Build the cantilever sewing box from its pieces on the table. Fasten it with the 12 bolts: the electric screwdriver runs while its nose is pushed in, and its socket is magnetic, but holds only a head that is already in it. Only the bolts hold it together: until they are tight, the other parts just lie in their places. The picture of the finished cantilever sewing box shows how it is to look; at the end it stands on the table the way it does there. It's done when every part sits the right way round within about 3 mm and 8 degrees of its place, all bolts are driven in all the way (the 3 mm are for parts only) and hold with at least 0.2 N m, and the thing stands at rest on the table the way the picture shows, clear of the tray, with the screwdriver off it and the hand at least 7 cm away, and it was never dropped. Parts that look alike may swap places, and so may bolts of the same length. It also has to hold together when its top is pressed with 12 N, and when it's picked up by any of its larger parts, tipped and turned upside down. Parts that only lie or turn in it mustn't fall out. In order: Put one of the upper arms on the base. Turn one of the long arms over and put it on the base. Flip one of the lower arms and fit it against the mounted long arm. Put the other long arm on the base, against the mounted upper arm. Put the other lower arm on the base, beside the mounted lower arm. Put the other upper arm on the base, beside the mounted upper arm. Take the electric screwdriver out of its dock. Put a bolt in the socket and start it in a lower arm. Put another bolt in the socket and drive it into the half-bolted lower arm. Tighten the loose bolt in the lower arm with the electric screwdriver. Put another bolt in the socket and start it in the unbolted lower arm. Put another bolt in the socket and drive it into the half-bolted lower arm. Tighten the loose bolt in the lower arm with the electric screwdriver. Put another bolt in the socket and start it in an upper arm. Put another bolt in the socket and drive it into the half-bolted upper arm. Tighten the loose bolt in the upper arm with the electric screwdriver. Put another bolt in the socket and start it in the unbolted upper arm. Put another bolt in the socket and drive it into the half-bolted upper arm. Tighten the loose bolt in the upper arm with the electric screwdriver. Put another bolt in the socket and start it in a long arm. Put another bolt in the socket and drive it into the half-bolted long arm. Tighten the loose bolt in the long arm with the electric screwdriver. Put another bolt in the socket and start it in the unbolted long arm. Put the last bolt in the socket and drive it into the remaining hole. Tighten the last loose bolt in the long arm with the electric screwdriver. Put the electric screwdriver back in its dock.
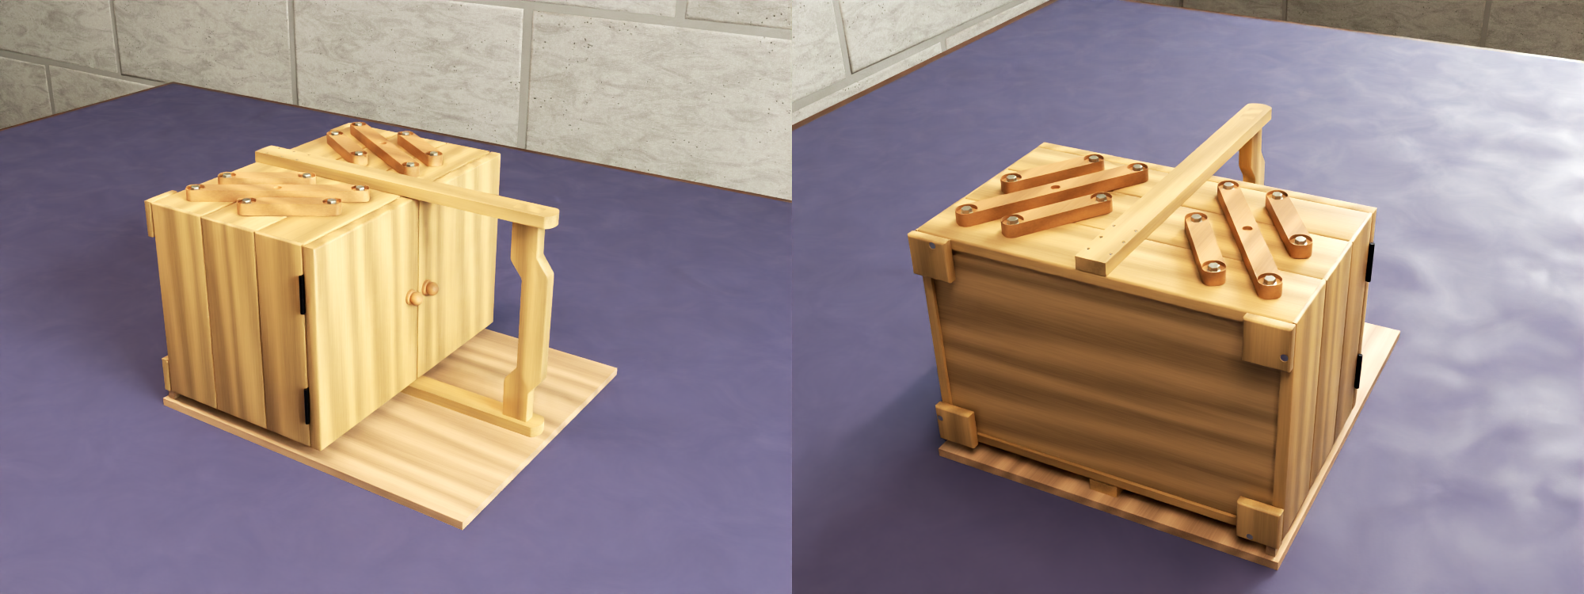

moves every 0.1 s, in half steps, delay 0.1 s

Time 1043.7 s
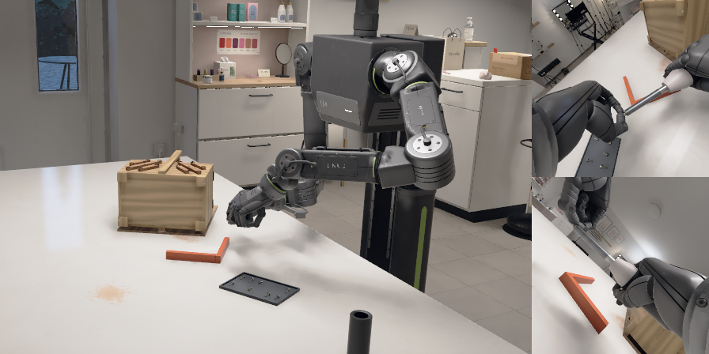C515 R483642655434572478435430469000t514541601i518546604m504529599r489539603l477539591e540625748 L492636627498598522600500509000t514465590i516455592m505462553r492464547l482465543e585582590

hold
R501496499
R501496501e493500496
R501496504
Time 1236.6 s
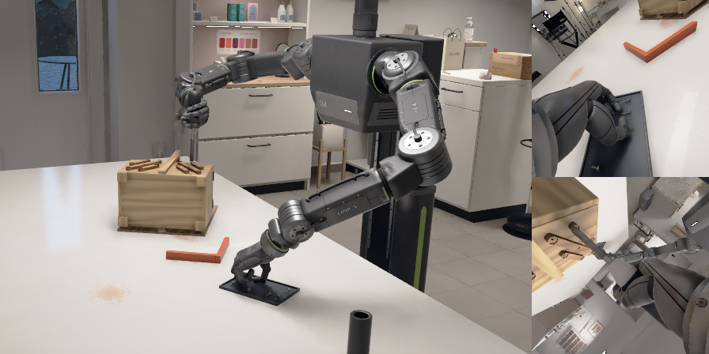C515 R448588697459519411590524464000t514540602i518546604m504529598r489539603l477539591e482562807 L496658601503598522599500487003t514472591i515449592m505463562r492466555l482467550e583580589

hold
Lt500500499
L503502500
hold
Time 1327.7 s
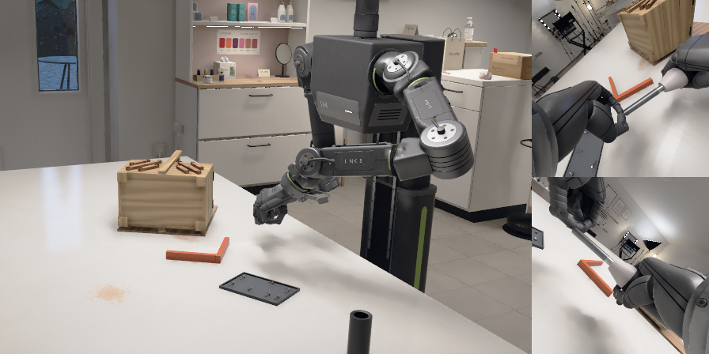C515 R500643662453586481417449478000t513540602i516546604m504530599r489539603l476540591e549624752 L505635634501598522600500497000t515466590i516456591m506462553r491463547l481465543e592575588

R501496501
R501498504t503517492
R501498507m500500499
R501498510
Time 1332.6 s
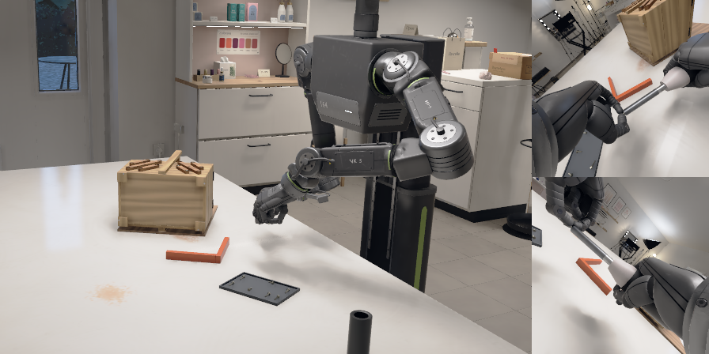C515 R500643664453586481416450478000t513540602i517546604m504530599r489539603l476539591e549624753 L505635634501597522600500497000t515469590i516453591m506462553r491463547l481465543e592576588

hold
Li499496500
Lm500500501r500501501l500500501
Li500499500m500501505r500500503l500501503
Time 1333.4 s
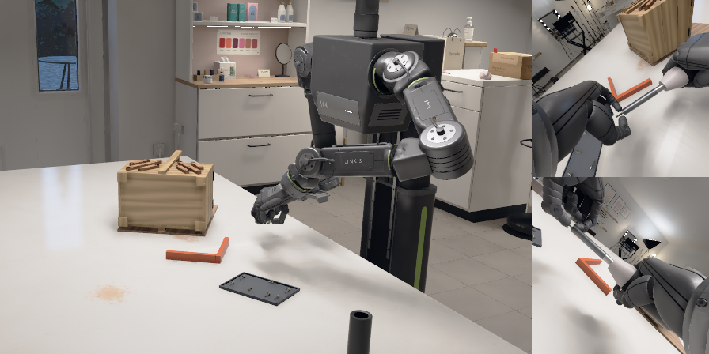C515 R500643664453586481416450478000t513540602i517546604m504530599r489539603l476539591e549624753 L505636634501597522600500497002t515472590i515449591m506464560r491466552l482467547e592576588

Ll500500501
Rm500498499 Ll500500501
Lm500500501r500500501
Ll500500501
hold
Rt503517492 Ll501501501
hold
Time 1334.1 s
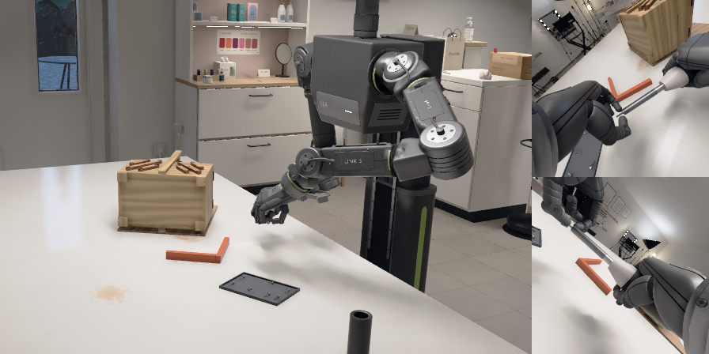C515 R500643664453586481416450478000t513540601i517546604m504529598r489539603l476539591e549624753 L505636634501597522600500497002t515472590i515449591m506464562r491466556l482468550e592576588

Rm500498498
hold
hold
hold
hold
hold
hold
hold
hold
hold
Rl502499500
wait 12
R501498504 L501494499
R501498507 L502488496
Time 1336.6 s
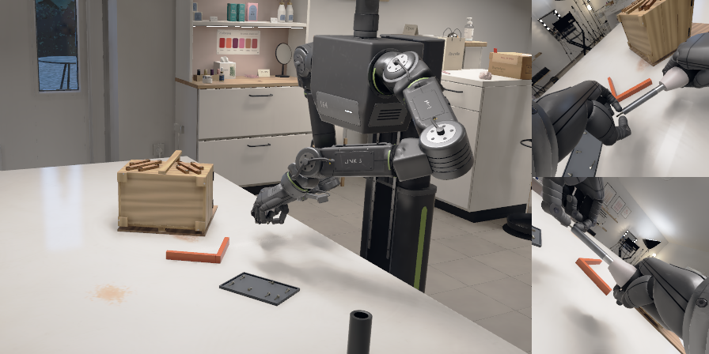C515 R500643664453586481416450478000t513540601i517546604m504529598r489539603l476539591e549624753 L505636634501597522600500497002t515472590i515449591m506464562r491466556l482468550e592576588

R501498510 L492482486499502501500
R501498513 L480480473497504500500
R501498516l503498499 L460486452496506501500
R501498518e494502517 L445494436496508501500
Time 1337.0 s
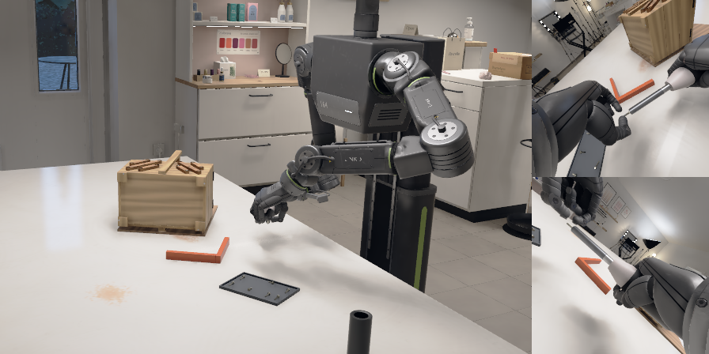C515 R500643665453586481416450479000t513540601i517546604m504529598r489539603l476539591e549624754 L503633631501598521600500495002t515472590i515449591m506464562r491466556l482468550e591574587

R501496521501500501500 L429506424494512503500
R498492521503498503500t503516493l502499499 L419514417494514503500
R492484521504494507500 L413520411491514503500e429504504
R485476519505488511500l501499500 L413522406491516503500
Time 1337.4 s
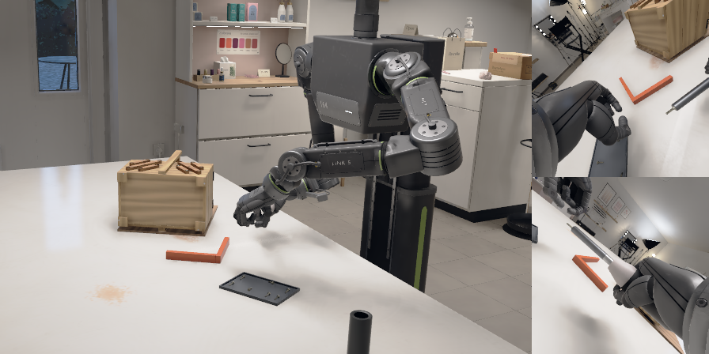C515 R500643668452586482417449478000t513540602i517546604m504529598r489539603l477539590e548624758 L492635619502598519599500488002t515472590i515449591m506464562r491466556l482468550e583574587

R475464518509480519500l501500500 L419526403490518504500
R468456516512474524500 L429532402489522505500
R461448515513470529500t503517492l501499500 L452540405486526505500
R460444513515470530500 L478546410484528507500
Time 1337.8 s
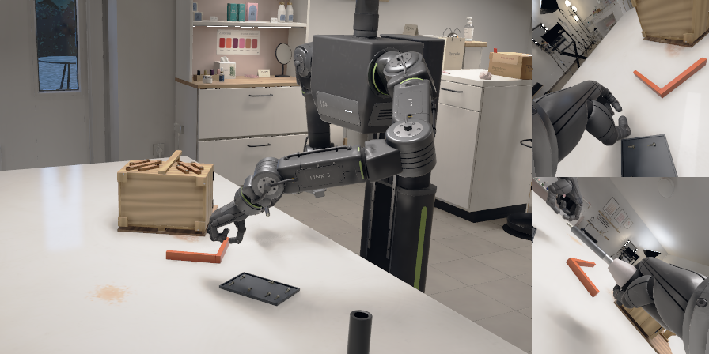C515 R495637670445581480426442466000t513540602i517546604m504529598r489539603l477539591e542624764 L479640602502599514597501477002t515472590i515449591m506464562r491466556l482468550e570577590

R459442514515470533500 L518550426483530505500
R457442513515468533500t503516493 L551550443483530505500
R457442513515468533500 L576546464484528504500
R457442513515468533500 L584538481487524504500
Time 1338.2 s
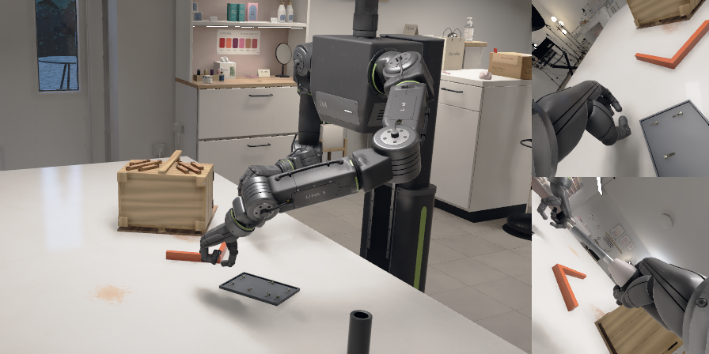C515 R488628672435572476445434449000t513540602i517546604m504529598r489539603l476539591e531623771 L482648590501600505592501461002t515472590i515449591m506464562r491466556l482468550e571580591

R456442514516468532500e410478544 L575528495491518503500
R456442514516468532500 L558518500493512501500
R456444514516468532500l502498499 L534510501496508501500
R456444514516468532500
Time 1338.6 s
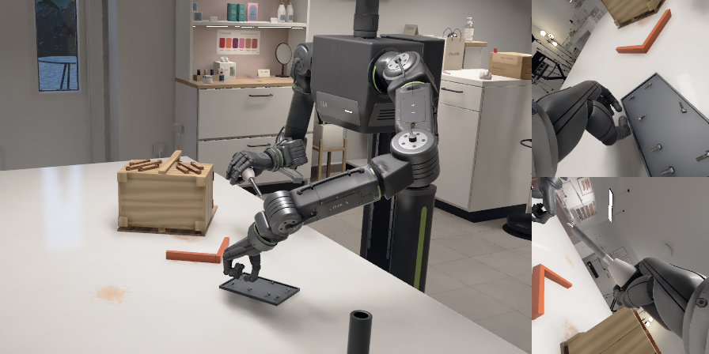C515 R480619674428562470468432434000t513540602i517546604m504529598r489539603l476539591e516618778 L493653588499600500588500452002t515472590i515449591m506464562r491466556l482468550e580581590

R456444514515468530500
R456442517513468531500
R454444516515466533500
R454442516516466532500
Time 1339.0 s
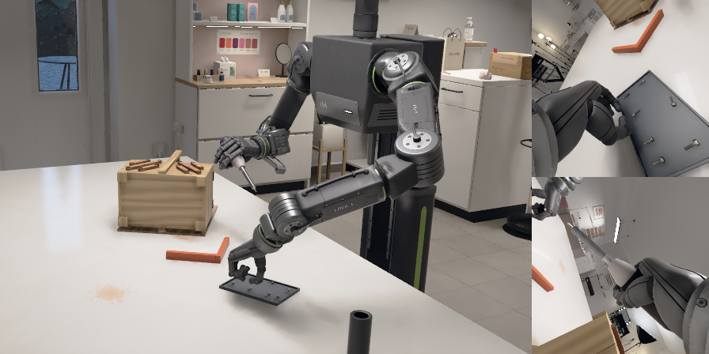C515 R473609675424552461493434425000t513540602i517546604m504529598r489539603l477539591e502610786 L494653588499600499587500451002t515472590i515449591m506464562r491466556l482468550e580581590

R453442514516468532500
R453442514515468530500
R454444516516468532500
R454442516516468532500
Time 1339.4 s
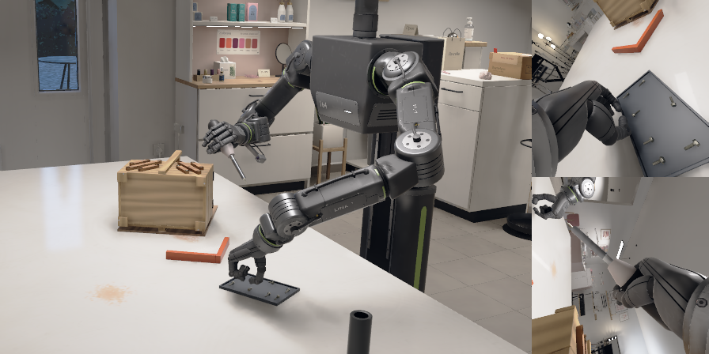C515 R465600677423541451519442421000t513540602i517546604m504529598r489539603l477539591e490596793 L494653588499600499587500451002t515472590i515449591m506464562r491466556l482468550e580581590

R454442516516468532500
R454442516515468530500
R454442516515468530500
R451442516516468532500
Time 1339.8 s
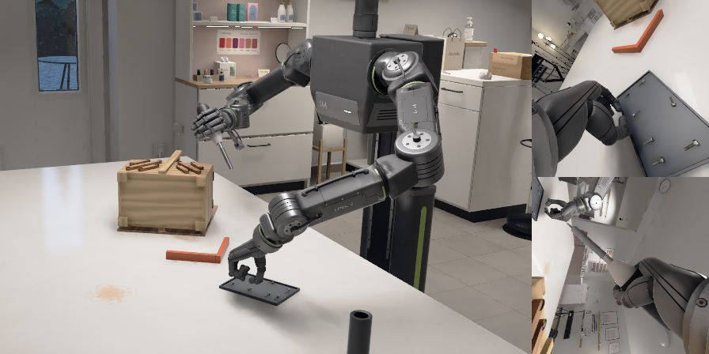C515 R457591678426532441543455422000t514540602i517546604m504529598r489539603l477539591e482582798 L494653588499600499587500451002t515472590i515449591m506464562r491466556l482468550e580581590

R451440516516468532500
R451442516516468532500
R450446517516468532500t503517492
R447452517516468532500l500499500
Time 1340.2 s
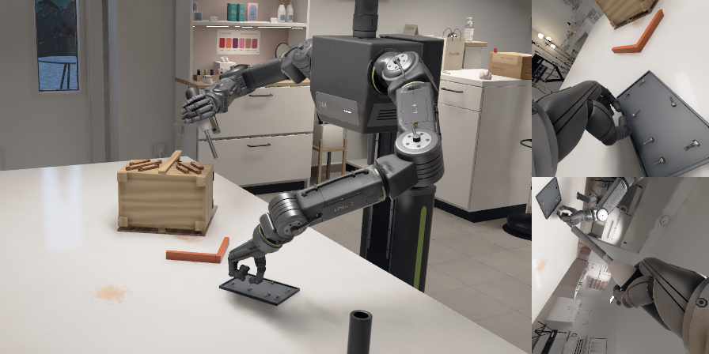C515 R449581680433525430564472428000t514540602i517546604m504529598r489539603l477539591e477568800 L494653588499600499587500451002t515472590i515449591m506464562r491466556l482468550e580581590

R444468517516468532500e482462492
R442484517516468532500
R437502518518468530500
R436516519518468530500
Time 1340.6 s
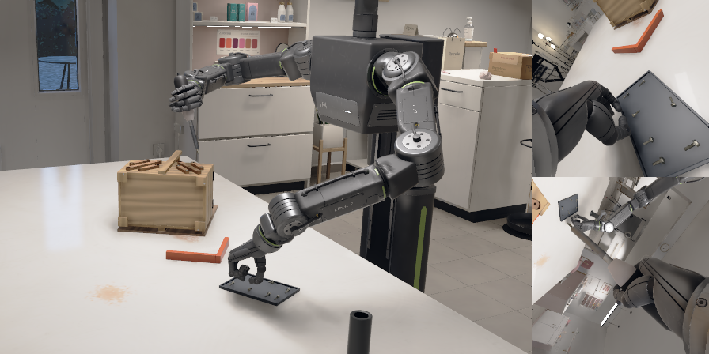C515 R440576682443520421580491440000t514540602i517546604m504529598r489539603l476539591e475563798 L494653588499600499587500451002t515472590i515449591m506464562r491466556l482468550e580581590

R434524518518470530500
R437528518516470529500
R446528515513476526500l501498499
R456526512511480520500
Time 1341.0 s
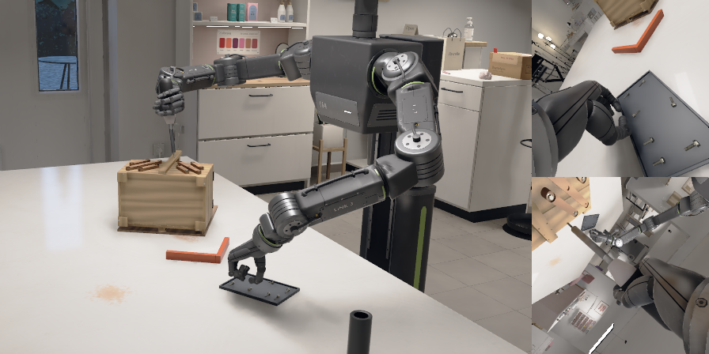C515 R429580685454518413589510455000t514540602i517546604m504529598r489539603l476539591e471565792 L494653588499600499587500451002t515472590i515449591m506464562r491466556l482468550e580581590

R473522506507488513500
R486516505504492507500
hold
hold
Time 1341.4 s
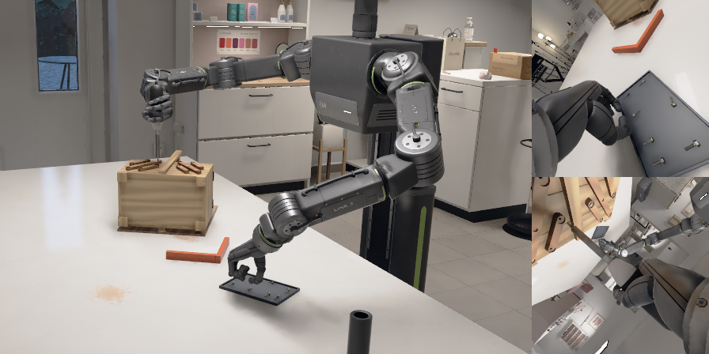C515 R425584686460518410591519463000t514540602i517547604m504529598r489539603l477539591e469566789 L494653588499600499587500451002t515472590i515449591m506464562r491466556l482468550e580581590

R503500500503500500500
hold
hold
hold
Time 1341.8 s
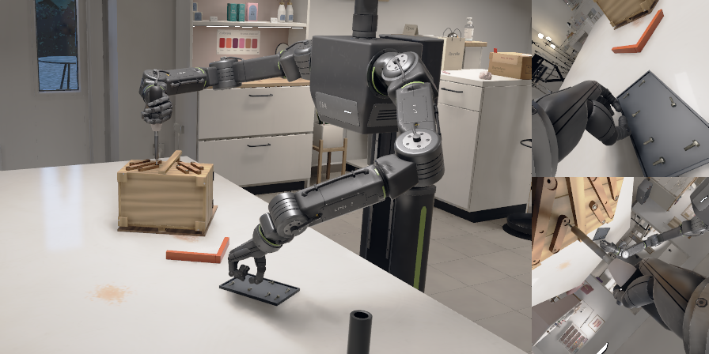C515 R425585686460518410591519463000t514540602i517547604m504529598r489539603l477539591e469566789 L494653588499600499587500451002t515472590i515449591m506464562r491466556l482468550e580581590

hold
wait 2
Rl500499500
hold
Rt502516493
